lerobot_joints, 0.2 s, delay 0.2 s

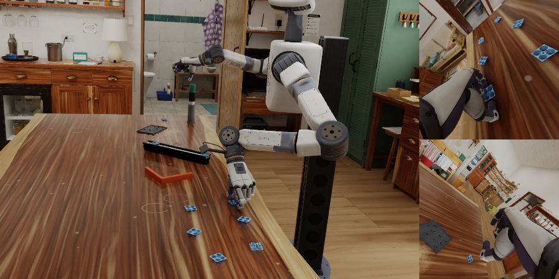R joints 21 74 -14 125 33 -59 44, 560 -381 269, 46 -14 -88, 89 3 46, 26, tips 16 19 106, 17 76 107, 6 44 74, -10 40 66, -21 39 60. L joints -40 50 18 124 20 -109 126, 230 521 -4, 0 0 -100, 41 -91 0, 26, tips 17 -18 106, 16 -75 107, 6 -43 74, -10 -40 66, -21 -39 60. Torso joints 663. Base. Camera 229 1787 574, 7 -96 -28, -99 -9 5
{"right_j1.pos": 20.8, "right_j2.pos": 74.0, "right_j3.pos": -14.4, "right_j4.pos": 125.2, "right_j5.pos": 33.0, "right_j6.pos": -58.8, "right_j7.pos": 43.8, "right_grip.pos": 27, "right_thumb_x.pos": 16.3, "right_thumb_y.pos": 18.5, "right_thumb_z.pos": 106.4, "right_index_x.pos": 16.7, "right_index_y.pos": 75.7, "right_index_z.pos": 107.4, "right_middle_x.pos": 6.4, "right_middle_y.pos": 43.7, "right_middle_z.pos": 73.8, "right_ring_x.pos": -9.9, "right_ring_y.pos": 40.2, "right_ring_z.pos": 65.8, "right_little_x.pos": -21.2, "right_little_y.pos": 39.0, "right_little_z.pos": 59.7, "left_j1.pos": -39.5, "left_j2.pos": 49.9, "left_j3.pos": 18.2, "left_j4.pos": 124.0, "left_j5.pos": 20.0, "left_j6.pos": -108.9, "left_j7.pos": 125.5, "left_grip.pos": 27, "left_thumb_x.pos": 16.6, "left_thumb_y.pos": -18.3, "left_thumb_z.pos": 106.2, "left_index_x.pos": 16.4, "left_index_y.pos": -75.3, "left_index_z.pos": 107.2, "left_middle_x.pos": 6.4, "left_middle_y.pos": -43.4, "left_middle_z.pos": 74.5, "left_ring_x.pos": -9.8, "left_ring_y.pos": -40.3, "left_ring_z.pos": 66.0, "left_little_x.pos": -21.3, "left_little_y.pos": -39.3, "left_little_z.pos": 59.7, "t1.pos": 662.5, "forward.pos": 0.0, "left.pos": 0.0, "turn_left.pos": 0.0}

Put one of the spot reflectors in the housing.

{"right_j1.pos": 20.9, "right_j2.pos": 73.9, "right_j3.pos": -14.4, "right_j4.pos": 125.2, "right_j5.pos": 33.1, "right_j6.pos": -58.9, "right_j7.pos": 43.8, "right_grip.pos": 28, "right_thumb_x.pos": 16.4, "right_thumb_y.pos": 19.1, "right_thumb_z.pos": 106.4, "right_index_x.pos": 16.7, "right_index_y.pos": 75.8, "right_index_z.pos": 107.4, "right_middle_x.pos": 6.4, "right_middle_y.pos": 43.9, "right_middle_z.pos": 73.2, "right_ring_x.pos": -9.9, "right_ring_y.pos": 41.0, "right_ring_z.pos": 65.8, "right_little_x.pos": -21.0, "right_little_y.pos": 39.0, "right_little_z.pos": 59.8, "left_j1.pos": -39.5, "left_j2.pos": 49.9, "left_j3.pos": 18.3, "left_j4.pos": 124.2, "left_j5.pos": 20.2, "left_j6.pos": -109.2, "left_j7.pos": 125.4, "left_grip.pos": 25, "left_thumb_x.pos": 16.6, "left_thumb_y.pos": -20.7, "left_thumb_z.pos": 105.7, "left_index_x.pos": 16.8, "left_index_y.pos": -72.7, "left_index_z.pos": 106.8, "left_middle_x.pos": 6.4, "left_middle_y.pos": -43.4, "left_middle_z.pos": 73.5, "left_ring_x.pos": -9.8, "left_ring_y.pos": -40.2, "left_ring_z.pos": 65.0, "left_little_x.pos": -21.6, "left_little_y.pos": -39.8, "left_little_z.pos": 59.0, "t1.pos": 662.3, "forward.pos": -0.1, "left.pos": 0.3, "turn_left.pos": 0.0}
